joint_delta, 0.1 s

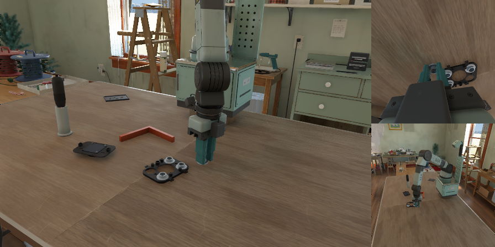R joints -22 55 7 106 -20 22 -29, 408 174 47, -1 -4 -100, 96 -28 0, 19. Camera 1023 478 414, -80 -48 -37, -52 85 3

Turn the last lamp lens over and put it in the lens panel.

R541513490452497560476496
